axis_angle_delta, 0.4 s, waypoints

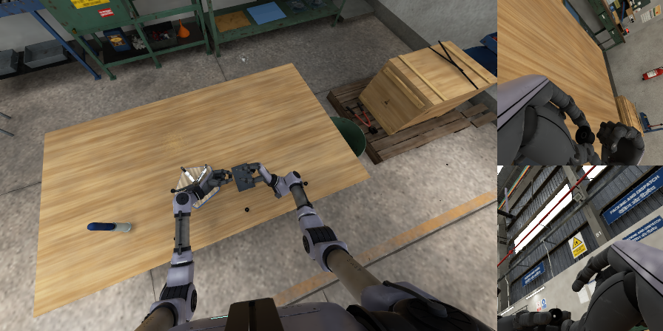R 454 -8 173, 1 100 -2, 67 1 74, 21, tips 15 21 124, 23 72 125, 5 44 74, -11 40 66, -27 38 59. L 447 50 169, -3 -100 -4, -92 2 39, 4, tips 15 -34 124, 22 -62 125, 5 -44 65, -12 -42 58, -28 -39 53. Base. Camera 216 -7 890, 36 -4 -93, -12 -99 0

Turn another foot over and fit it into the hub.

right position: 0.1 -5.4 -1.4; rotation: -0.85 0.38 -0.38 11.9; gripper: 2.1; thumb: 0.0 0.0 0.0; index: 0.0 0.0 0.0; middle: 0.0 0.0 0.0; ring: 0.0 0.0 0.0; little: 0.0 0.0 0.0
left position: -0.9 3.0 -0.8; rotation: 0.58 -0.57 -0.58 15.8; gripper: 0.0; thumb: 0.2 -0.5 -0.1; index: 0.0 0.5 -0.1; middle: 0.0 0.0 0.0; ring: 0.0 0.0 0.0; little: 0.0 0.1 0.0
